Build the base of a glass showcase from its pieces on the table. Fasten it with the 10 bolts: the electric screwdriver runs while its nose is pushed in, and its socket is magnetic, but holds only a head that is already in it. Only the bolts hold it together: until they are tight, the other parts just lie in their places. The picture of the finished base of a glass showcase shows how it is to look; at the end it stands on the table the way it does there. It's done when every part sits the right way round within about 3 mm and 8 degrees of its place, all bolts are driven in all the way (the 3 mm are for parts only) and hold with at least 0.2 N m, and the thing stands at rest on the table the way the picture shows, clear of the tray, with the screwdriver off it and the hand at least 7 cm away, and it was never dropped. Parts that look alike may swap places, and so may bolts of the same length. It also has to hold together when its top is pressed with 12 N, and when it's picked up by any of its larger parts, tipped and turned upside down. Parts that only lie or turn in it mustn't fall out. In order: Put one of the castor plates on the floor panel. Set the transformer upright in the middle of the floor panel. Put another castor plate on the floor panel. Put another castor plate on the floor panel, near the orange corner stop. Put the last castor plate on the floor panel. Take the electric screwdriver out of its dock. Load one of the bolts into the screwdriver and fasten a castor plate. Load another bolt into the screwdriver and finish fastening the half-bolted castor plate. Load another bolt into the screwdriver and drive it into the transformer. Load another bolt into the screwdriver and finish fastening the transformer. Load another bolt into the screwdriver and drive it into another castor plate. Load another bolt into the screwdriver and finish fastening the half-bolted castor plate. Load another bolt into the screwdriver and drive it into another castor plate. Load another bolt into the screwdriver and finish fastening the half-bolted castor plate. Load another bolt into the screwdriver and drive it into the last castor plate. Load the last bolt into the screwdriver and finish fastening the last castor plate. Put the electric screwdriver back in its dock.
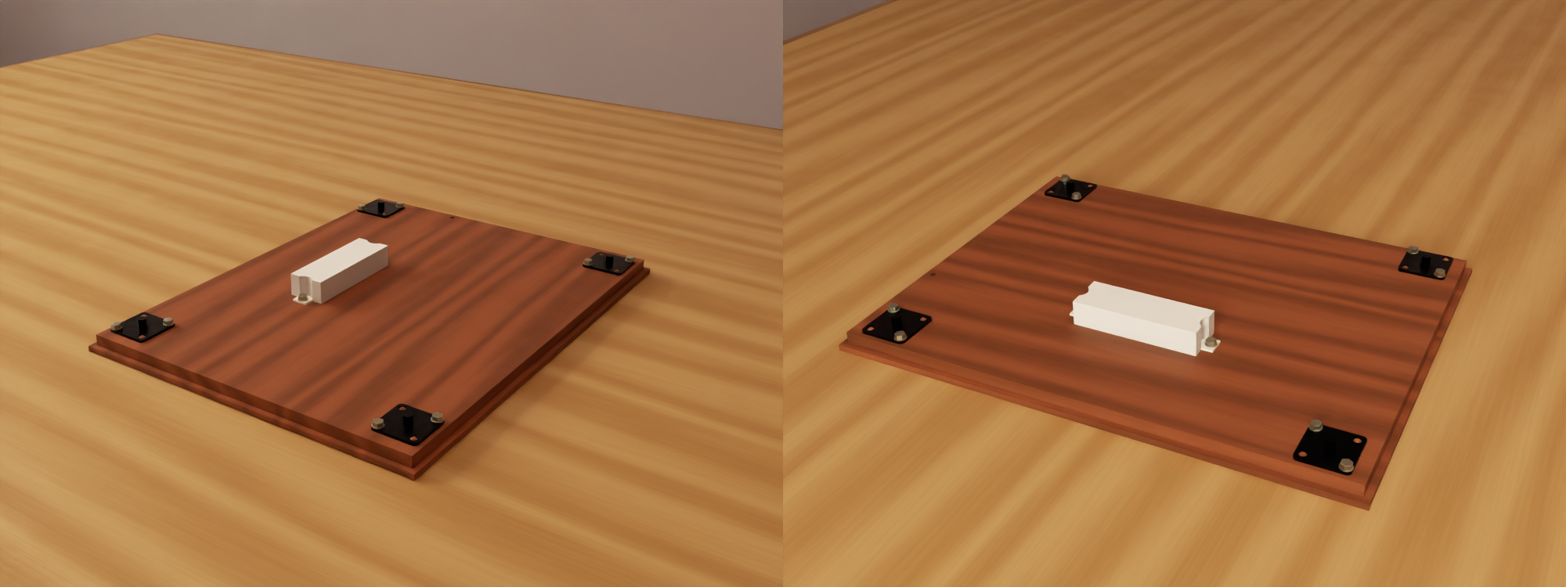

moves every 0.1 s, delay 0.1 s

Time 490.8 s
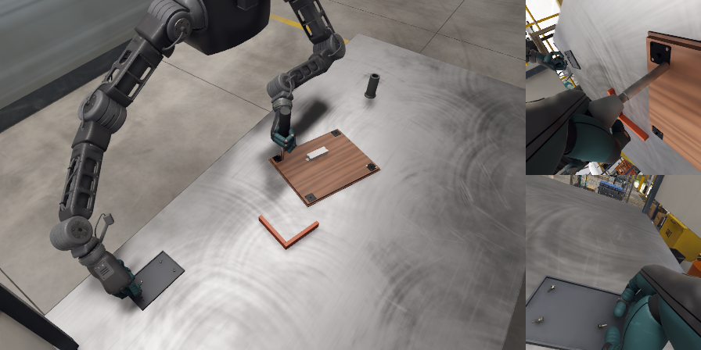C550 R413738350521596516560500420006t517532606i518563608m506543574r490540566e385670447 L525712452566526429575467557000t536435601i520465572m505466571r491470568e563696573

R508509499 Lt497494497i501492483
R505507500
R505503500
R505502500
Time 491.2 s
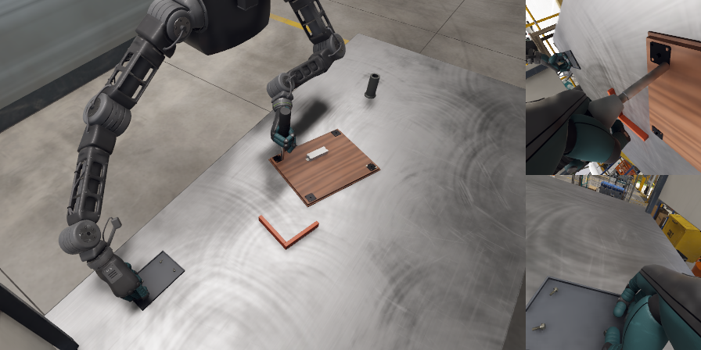C550 R416741350521596516561500421006t517532606i518563608m506543574r490540566e388672446 L525712452566526429575467557000t536435602i519465572m505466571r491470568e563696573

R505501499
R505499498 Li502492483
R504496497 Lt498493496
R500494499500502500500
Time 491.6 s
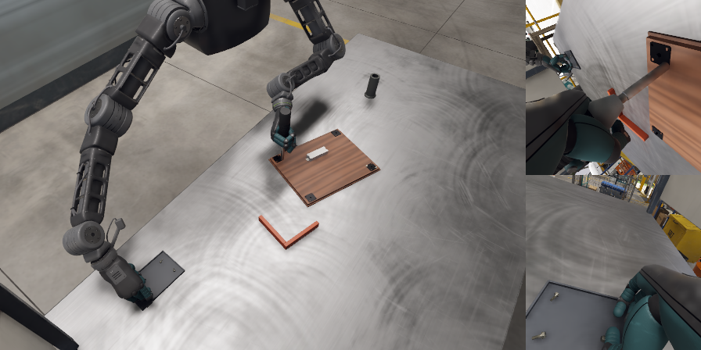C550 R419741349521597516561500421006t517532606i518563608m506543574r490540566e389673446 L525712452566526429575467557000t536435602i519465572m505466571r491470568e563696573

R490491502500505500500
R482491504500507500500
R481492504500508500500
R485495503500507500500
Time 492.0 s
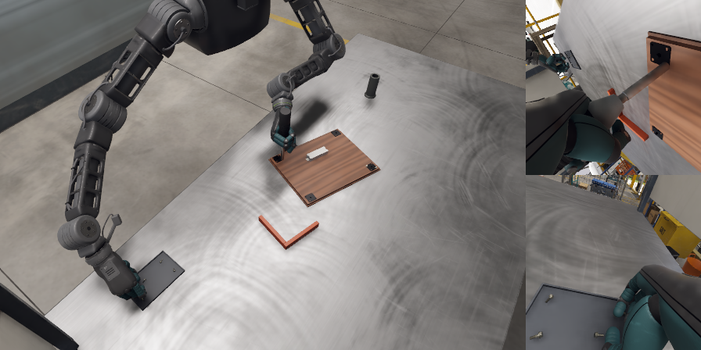C550 R415738350522597514555500416006t517532606i518563608m506543574r490540566e385671448 L525712452566526429575467557000t537435602i519465572m505466571r491470567e563696573

R491498502
hold
hold
hold
Lm501491482
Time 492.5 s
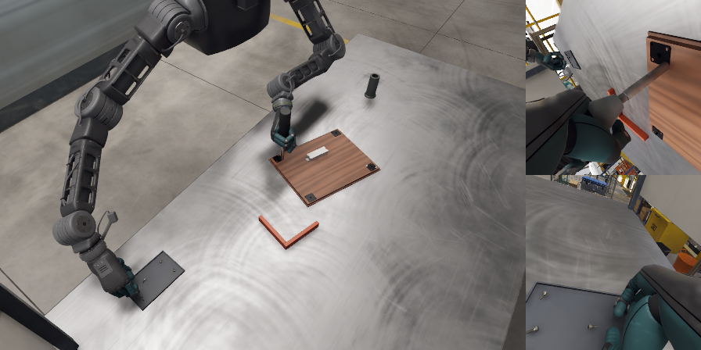C550 R412737350523597513551500414006t517532606i518563608m506543574r490540566e382670450 L525712452566526429575467557000t537435602i519465572m505466571r491470567e563696573

hold
hold
hold
hold
Li503492483
hold
hold
hold
hold
hold
hold
hold
Lr500488481
Li502491483
hold
hold
hold
Lt497492495
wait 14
R500498500 Li501491484
R500497501500498500500 Lr499488480
R499497502500493500500
